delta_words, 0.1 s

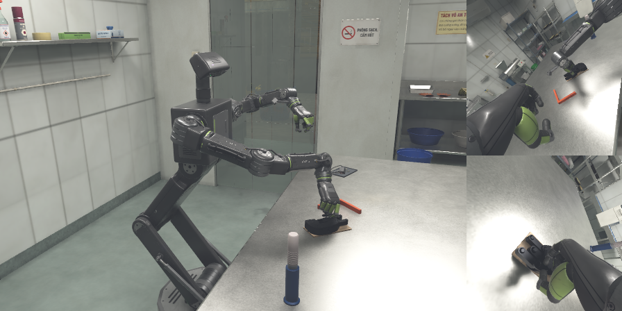R 360 711 1431, -23 97 2, 36 10 -93, 3, tips 18 35 106, 19 60 107, 6 45 63, -10 43 56, -22 42 51. L 327 463 1822, 10 98 -19, -47 21 86, 16, tips 17 -25 106, 17 -69 107, 6 -44 74, -10 -40 66, -21 -39 59. Base. Camera 749, -1 30 95, 100 2 0

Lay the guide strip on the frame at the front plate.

R left 1 down 2 away 1 tipaway 0 close 3t500508495i501492496m500499500r500500500l500500501 L right 0 open 1t500500500i500500500m501500500l500500500 B500500500
